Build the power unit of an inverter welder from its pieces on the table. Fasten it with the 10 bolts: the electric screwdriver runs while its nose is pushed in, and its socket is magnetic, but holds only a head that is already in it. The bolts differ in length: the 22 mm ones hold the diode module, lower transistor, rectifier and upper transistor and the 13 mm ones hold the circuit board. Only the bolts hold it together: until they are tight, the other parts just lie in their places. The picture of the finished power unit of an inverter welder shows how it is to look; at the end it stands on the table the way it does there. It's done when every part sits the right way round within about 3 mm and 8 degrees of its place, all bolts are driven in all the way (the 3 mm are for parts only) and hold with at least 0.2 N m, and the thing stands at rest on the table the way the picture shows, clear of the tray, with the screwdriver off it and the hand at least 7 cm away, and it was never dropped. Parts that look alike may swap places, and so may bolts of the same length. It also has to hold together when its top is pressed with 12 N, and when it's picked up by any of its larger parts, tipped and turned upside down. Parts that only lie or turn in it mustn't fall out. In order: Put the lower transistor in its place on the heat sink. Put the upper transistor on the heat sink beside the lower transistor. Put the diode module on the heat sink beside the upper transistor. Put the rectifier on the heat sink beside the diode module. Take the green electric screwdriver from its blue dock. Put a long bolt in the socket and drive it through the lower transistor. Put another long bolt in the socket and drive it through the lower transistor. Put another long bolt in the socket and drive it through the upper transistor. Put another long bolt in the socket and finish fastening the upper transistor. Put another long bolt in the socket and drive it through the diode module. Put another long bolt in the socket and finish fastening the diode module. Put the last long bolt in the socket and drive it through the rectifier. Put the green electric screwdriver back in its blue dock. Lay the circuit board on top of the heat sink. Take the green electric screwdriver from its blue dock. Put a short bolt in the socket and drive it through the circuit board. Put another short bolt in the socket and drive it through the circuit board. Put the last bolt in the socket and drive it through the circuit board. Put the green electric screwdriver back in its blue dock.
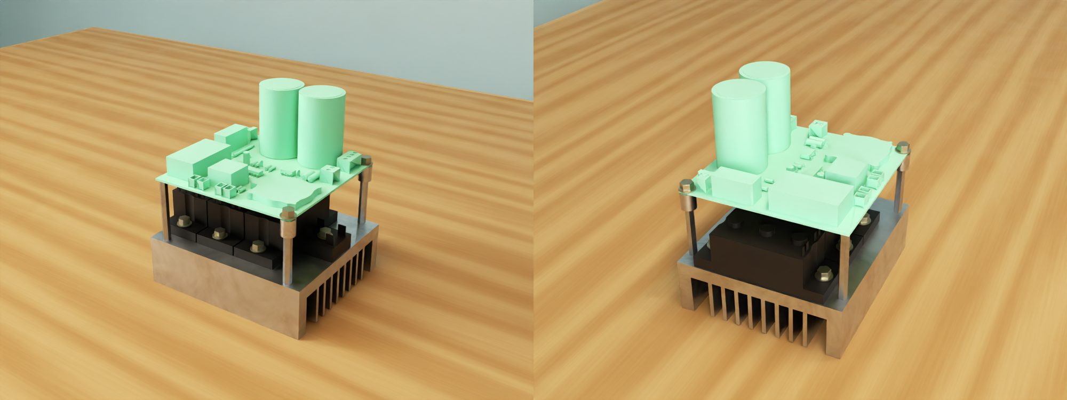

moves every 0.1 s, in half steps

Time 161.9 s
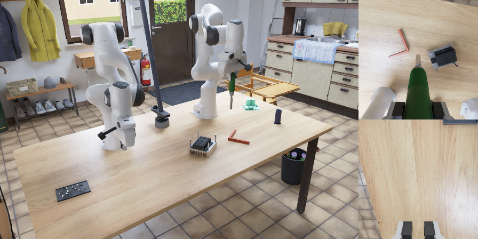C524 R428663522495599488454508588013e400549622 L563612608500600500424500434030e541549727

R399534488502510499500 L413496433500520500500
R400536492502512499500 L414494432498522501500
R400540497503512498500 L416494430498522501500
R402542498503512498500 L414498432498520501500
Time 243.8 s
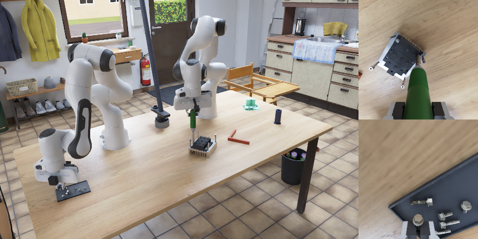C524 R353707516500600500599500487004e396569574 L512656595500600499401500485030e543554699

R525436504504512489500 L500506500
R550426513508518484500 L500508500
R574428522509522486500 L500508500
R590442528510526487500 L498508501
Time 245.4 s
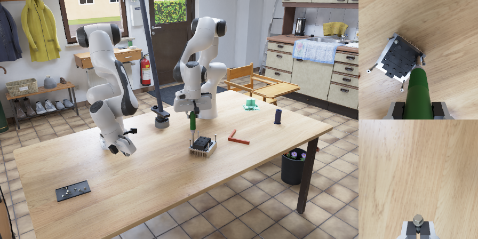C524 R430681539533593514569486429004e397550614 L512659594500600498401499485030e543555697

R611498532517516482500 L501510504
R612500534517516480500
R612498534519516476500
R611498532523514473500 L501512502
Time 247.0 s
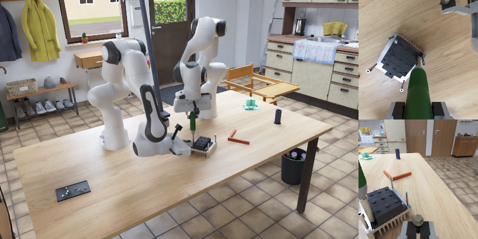C524 R508680563591513539540500408004e431566590 L512660594500600499401500485030e543555697

L501512502
L501514502
hold
hold
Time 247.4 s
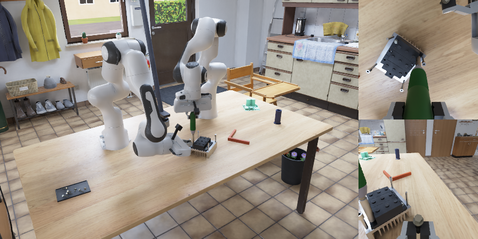C524 R508680563591513539540500408004e431566590 L512660594500600499401500485030e544555696

hold
hold
hold
L501512502
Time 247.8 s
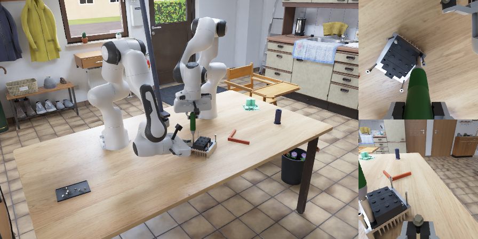C524 R508680563591514539540500408004e431566590 L512660594500600499401500485030e544555696

hold
hold
hold
hold
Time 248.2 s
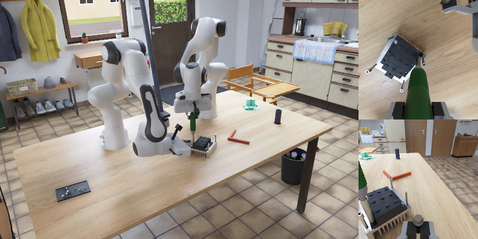C524 R508680563591514539540500408004e431566590 L512660594500600499401500485030e544555696

hold
hold
hold
hold
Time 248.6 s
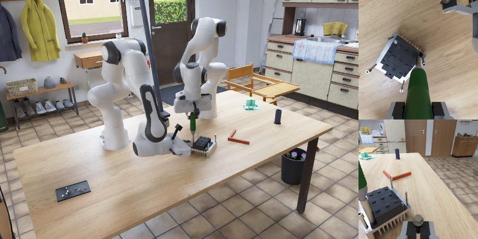C524 R508680563591514539540500408004e431566590 L512660594500600499401500485030e544555696

hold
L501510502
hold
hold
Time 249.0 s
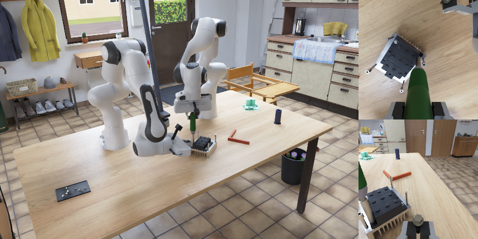C524 R508680563591514539540500408004e431566590 L512660594500600499401500485030e544555696

L501510502
hold
hold
hold
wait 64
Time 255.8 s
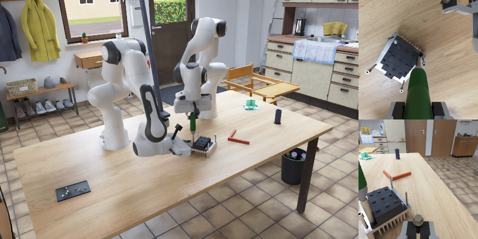C524 R508680563591514539540500408004e431566590 L512660594500600499401500485030e544555696

hold
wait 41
L500504503
L500496503
L500484503
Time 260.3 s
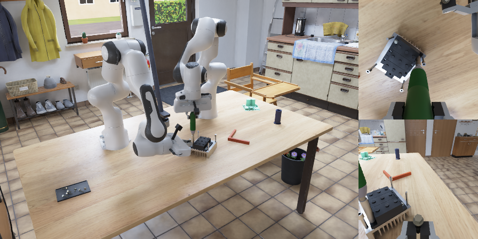C524 R508680563591514539540500408004e431566590 L512660594500600499401500485030e543555697

L500472503
L500452503
L500444500
L502440499
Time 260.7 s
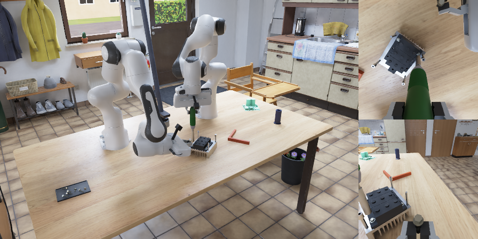C524 R508680563591513539540500408004e431566590 L512651595500600499401500485030e542553701

L500438497
L498426484
L495416469
L492418449
